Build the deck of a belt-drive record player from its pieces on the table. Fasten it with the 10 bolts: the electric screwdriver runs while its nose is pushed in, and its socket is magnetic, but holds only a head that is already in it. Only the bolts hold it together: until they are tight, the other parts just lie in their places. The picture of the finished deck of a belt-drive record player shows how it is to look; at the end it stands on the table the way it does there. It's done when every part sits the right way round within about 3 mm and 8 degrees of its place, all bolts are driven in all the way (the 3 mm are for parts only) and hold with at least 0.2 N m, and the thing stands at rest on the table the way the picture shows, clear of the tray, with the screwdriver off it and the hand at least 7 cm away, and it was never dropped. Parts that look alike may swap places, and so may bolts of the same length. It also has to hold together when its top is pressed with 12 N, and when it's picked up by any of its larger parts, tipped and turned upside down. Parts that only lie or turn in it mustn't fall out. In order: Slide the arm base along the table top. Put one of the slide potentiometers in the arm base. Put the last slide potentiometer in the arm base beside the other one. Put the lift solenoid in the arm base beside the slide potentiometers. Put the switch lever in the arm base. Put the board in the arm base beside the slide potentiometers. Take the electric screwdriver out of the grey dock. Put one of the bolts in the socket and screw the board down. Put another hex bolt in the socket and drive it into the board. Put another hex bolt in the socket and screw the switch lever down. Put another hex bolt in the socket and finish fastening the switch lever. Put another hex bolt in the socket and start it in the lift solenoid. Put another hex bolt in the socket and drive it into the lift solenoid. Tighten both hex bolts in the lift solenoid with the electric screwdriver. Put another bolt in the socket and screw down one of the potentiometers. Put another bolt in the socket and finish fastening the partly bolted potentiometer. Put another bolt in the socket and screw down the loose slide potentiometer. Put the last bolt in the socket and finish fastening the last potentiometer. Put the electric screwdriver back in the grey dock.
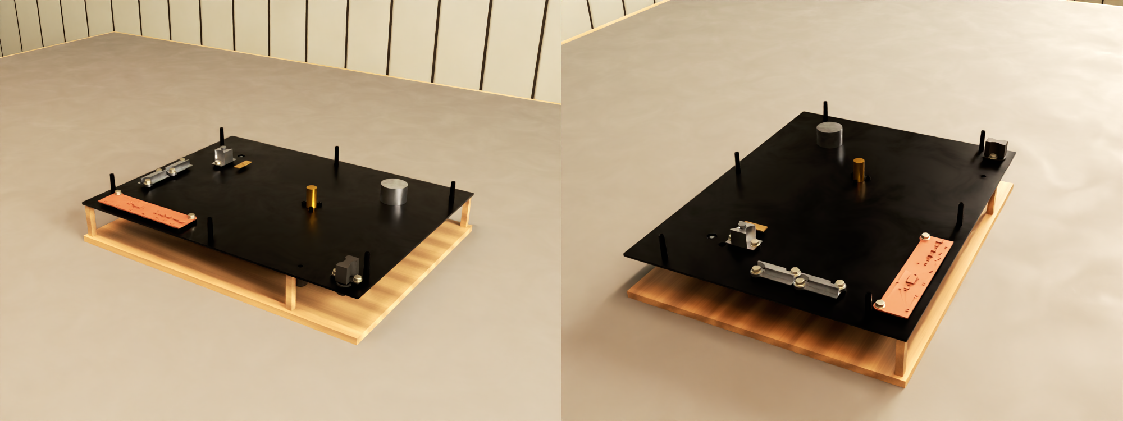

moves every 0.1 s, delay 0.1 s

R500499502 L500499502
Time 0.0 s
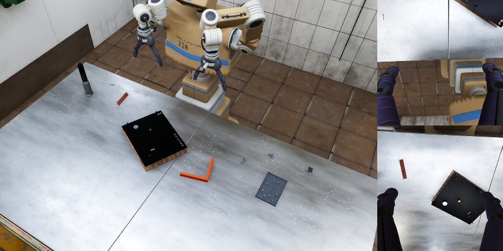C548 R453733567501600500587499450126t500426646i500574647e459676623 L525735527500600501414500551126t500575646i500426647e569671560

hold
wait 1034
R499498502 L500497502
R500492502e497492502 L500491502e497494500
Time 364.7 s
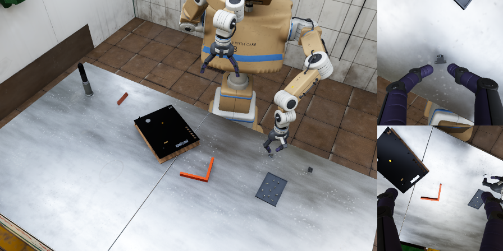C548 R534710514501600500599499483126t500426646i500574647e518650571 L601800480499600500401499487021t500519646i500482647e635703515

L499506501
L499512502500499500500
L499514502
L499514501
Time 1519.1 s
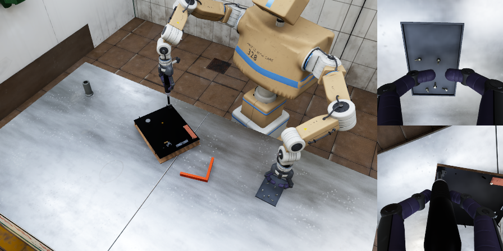C548 R476770559502600497563496422022t500481645i500519646e498686608 L598806435499600500587500452012t500515630i500486631e643712454

R501500501
hold
R501500500
hold
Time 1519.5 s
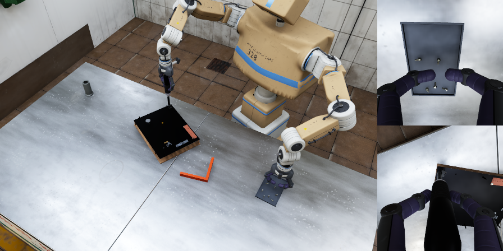C548 R476771559502600497563496422022t500481645i500519646e498686608 L598806435499600500587500452012t500515630i500486631e643712454

R502500502
R501501503
R501498502
R501498501
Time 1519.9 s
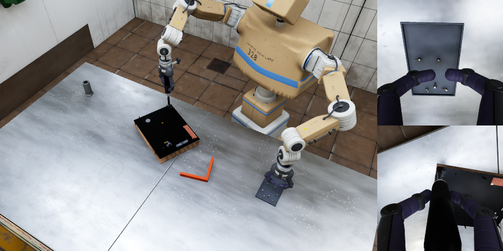C548 R476771559502600496563496422022t500481645i500519646e498687608 L598806435499600500587500452012t500515630i500486631e643712454

hold
hold
hold
hold
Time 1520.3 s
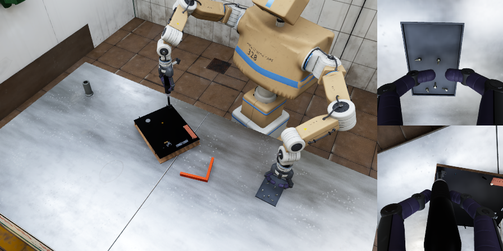C548 R476771559502600497563496422022t500481645i500519646e498687608 L598806435499600500587500452012t500515630i500486631e643712454

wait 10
R501495502
R501491502
R501490502
R501492501
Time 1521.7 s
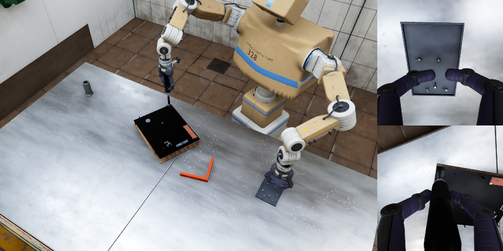C548 R476769559502600496563496422022t500481645i500519646e499686608 L598806435499600500587500452012t500515630i500486631e643712454

R501495501
hold
R501498502
hold
hold
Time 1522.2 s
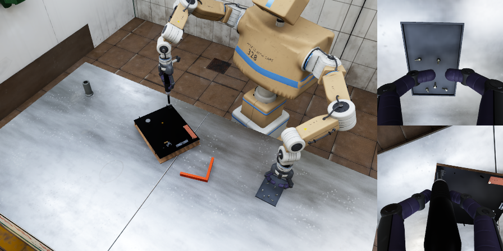C548 R476768559502600497563496422022t500481645i500519646e499685608 L598806435499600500587500452012t500515630i500486631e643712454

hold
hold
hold
hold
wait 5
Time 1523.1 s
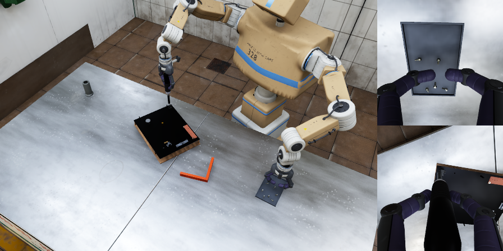C548 R476768559502600497563496422022t500481645i500519646e499685608 L598806435499600500587500452012t500515630i500486631e643712454

hold
hold
hold
hold
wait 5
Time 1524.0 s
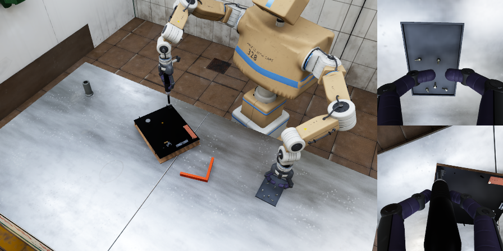C548 R476768559502600497563496422022t500481645i500519646e499685608 L598806435499600500587500452012t500515630i500486631e643712454

hold
hold
hold
hold
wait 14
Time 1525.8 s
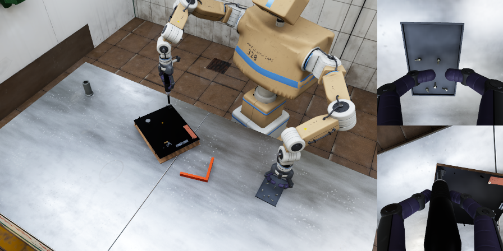C548 R476768559502600497563496422022t500481645i500519646e499685608 L598806435499600500587500452012t500515630i500486631e643712454

hold
hold
hold
hold
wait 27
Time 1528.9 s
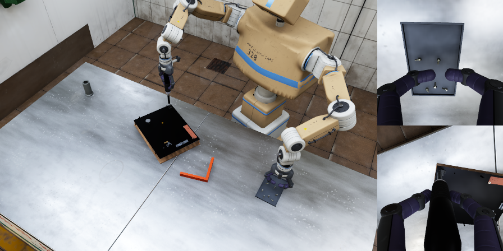C548 R476768559502600497563496422022t500481645i500519646e499685608 L598806435499600500587500452012t500515630i500486631e643712454

hold
hold
hold
hold
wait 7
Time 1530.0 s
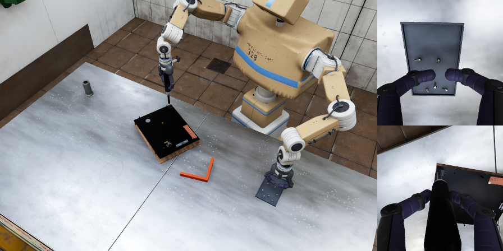C548 R476768559502600497563496422022t500481645i500519646e499685608 L598806435499600500587500452012t500515630i500486631e643712454

hold
hold
hold
hold
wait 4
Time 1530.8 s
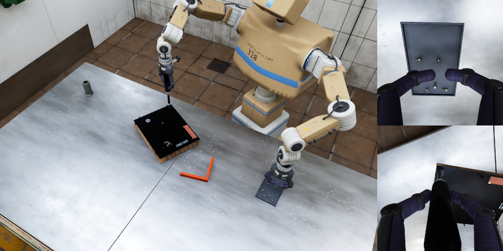C548 R476768559502600497563496422022t500481645i500519646e499685608 L598806435499600500587500452012t500515630i500486631e643712454

hold
hold
hold
hold
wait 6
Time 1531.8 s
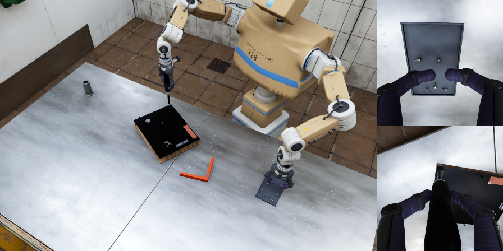C548 R476768559502600497563496422022t500481645i500519646e499685608 L598806435499600500587500452012t500515630i500486631e643712454

hold
hold
hold
hold
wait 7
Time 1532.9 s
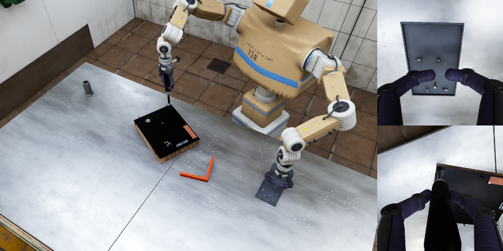C548 R476768559502600497563496422022t500481645i500519646e499685608 L598806435499600500587500452012t500515630i500486631e643712454

hold
hold
hold
hold
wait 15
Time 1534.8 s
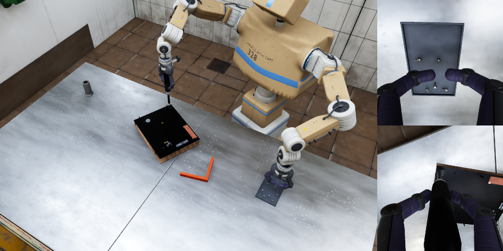C548 R476768559502600497563496422022t500481645i500519646e499685608 L598806435499600500587500452012t500515630i500486631e643712454

hold
hold
hold
hold
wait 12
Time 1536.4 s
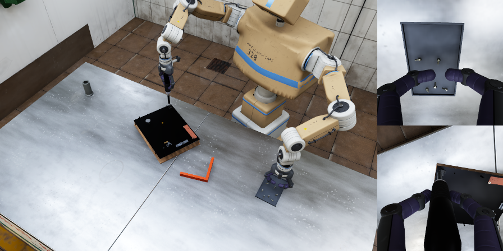C548 R476768559502600497563496422022t500481645i500519646e499685608 L598806435499600500587500452012t500515630i500486631e643712454

hold
hold
hold
hold
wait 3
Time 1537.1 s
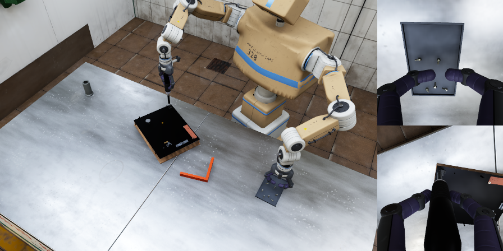C548 R476768559502600497563496422022t500481645i500519646e499685608 L598806435499600500587500452012t500515630i500486631e643712454

hold
hold
hold
hold
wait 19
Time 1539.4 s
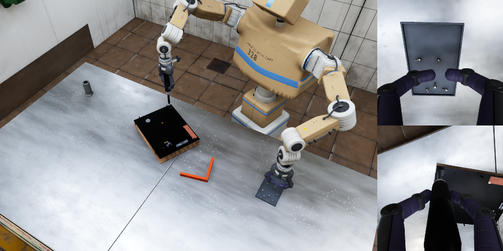C548 R476768559502600497563496422022t500481645i500519646e499685608 L598806435499600500587500452012t500515630i500486631e643712454

hold
hold
hold
hold
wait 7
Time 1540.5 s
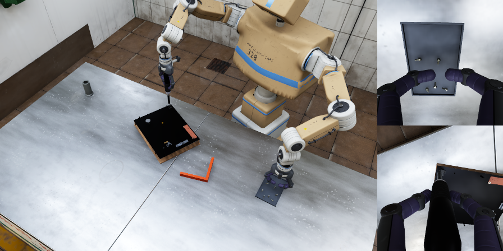C548 R476768559502600497563496422022t500481645i500519646e499685608 L598806435499600500587500452012t500515630i500486631e643712454

hold
hold
hold
hold
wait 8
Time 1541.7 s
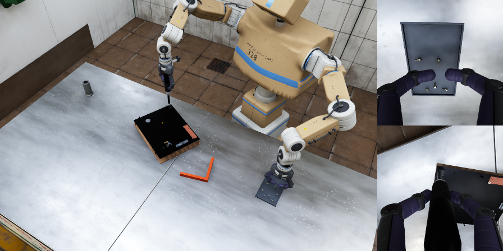C548 R476768559502600497563496422022t500481645i500519646e499685608 L598806435499600500587500452012t500515630i500486631e643712454

hold
hold
hold
hold
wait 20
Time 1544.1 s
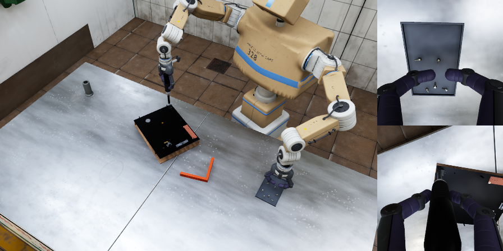C548 R476768559502600497563496422022t500481645i500519646e499685608 L598806435499600500587500452012t500515630i500486631e643712454

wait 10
R501499502
R500502503
R500503503
hold
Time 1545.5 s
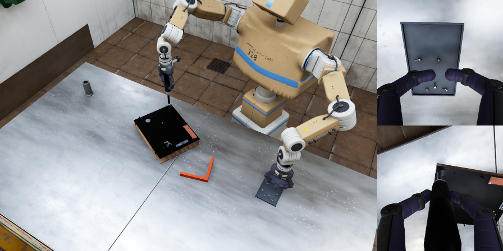C548 R476769559502600497563496422022t500481645i500519646e499686608 L598806435499600500587500452012t500515630i500486631e643712454

hold
hold
hold
hold
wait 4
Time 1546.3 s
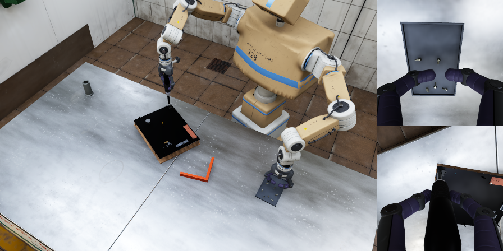C548 R476769559502600497563496422022t500481645i500519646e499686608 L598806435499600500587500452012t500515630i500486631e643712454

hold
hold
hold
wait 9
R500499502
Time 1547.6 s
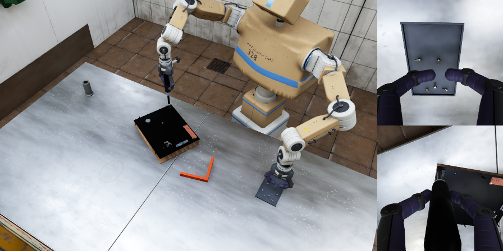C548 R476769559502600497563496422022t500481645i500519646e499686608 L598806435499600500587500452012t500515630i500486631e643712454

R500501502
R500502501
R501501500
R502500500
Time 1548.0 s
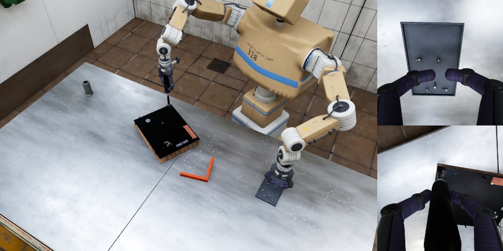C548 R476770559502600497563496422022t500481645i500519646e498686608 L598806435499600500587500452012t500515630i500486631e643712454

R502500501
hold
R501501502
R501502502
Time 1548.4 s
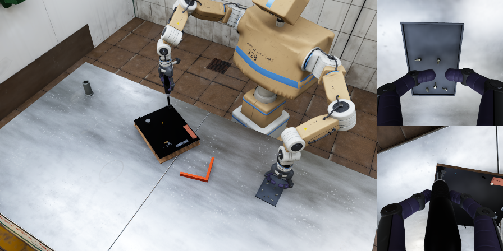C548 R476771559502600496563496422022t500481645i500519646e498687608 L598806435499600500587500452012t500515630i500486631e643712454

R501498501
R501498501i500460477
hold
hold
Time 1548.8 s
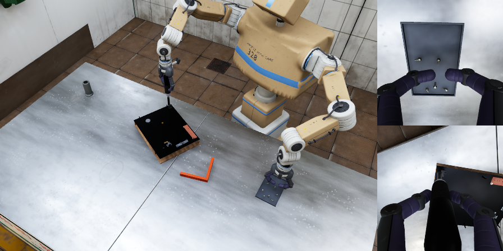C548 R476771559502600497563496422022t500481645i500519646e499687608 L598806435500600500587500451012t500515630i500486631e643712454

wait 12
R501497501
R502494501
R502491501
R501491502
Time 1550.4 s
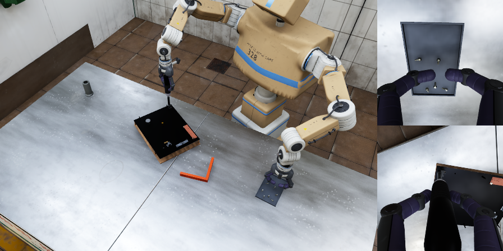C548 R476770559502600497563496422022t500481645i500519646e499686608 L598806435500600500587500452012t500515630i500486631e643712454

R500493502500500500500
hold
hold
hold
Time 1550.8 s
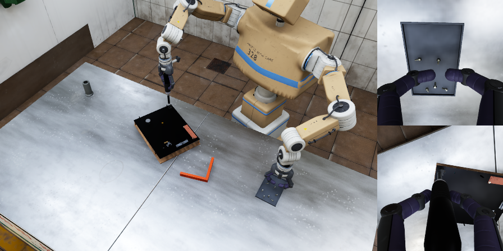C548 R476768559502600497563496422022t500481645i500519646e499685608 L598806435499600500587500452012t500515630i500486631e643712454

hold
hold
hold
hold
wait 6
